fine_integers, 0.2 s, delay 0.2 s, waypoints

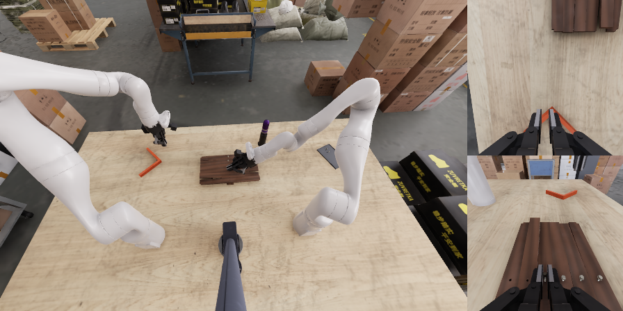R 354 -26 52, 0 81 -59, 100 0 0, 6. L 470 304 151, 0 0 -100, -100 0 0, 11. Camera -89 -5 814, 56 -4 -83, -7 -100 0
35446,-2587,5240,-16557,-16593,-8365,593,46962,30430,15070,22247,-22167,92,1079

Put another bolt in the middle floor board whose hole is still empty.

35444,-2612,5006,-16316,-16375,-8632,15,46935,30421,15029,22245,-22165,95,1079
